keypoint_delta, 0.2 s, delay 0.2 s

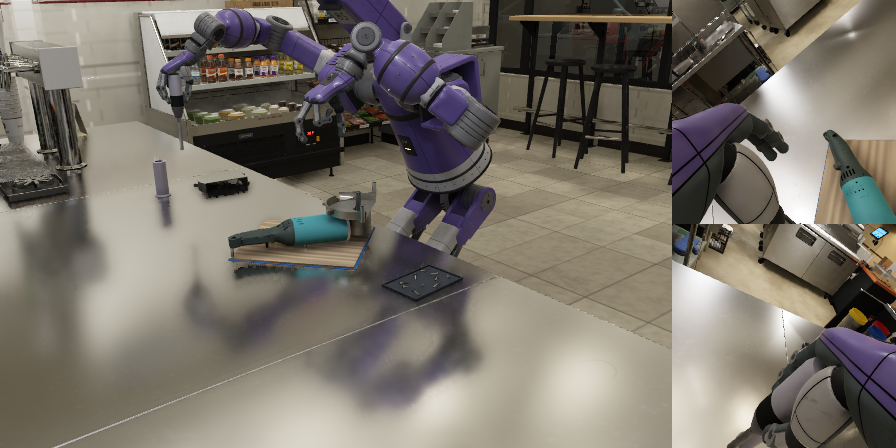R -466 267 1811, -4 100 -2, -97 -4 -22, 29, tips 16 24 124, 24 68 126, 6 69 125, -10 44 56. L -38 288 1374, -1 100 0, 90 1 44, 80, tips 15 1 124, 24 -94 126, 7 -95 125, -10 -40 66. Base. Camera 572, -1 34 94, 100 2 0

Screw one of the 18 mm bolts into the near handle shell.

R500450501485500494514501501t502529490i497482494m500488495 L500451500495501498504501502t500500500i500500500m500499500r500500499 B500500500
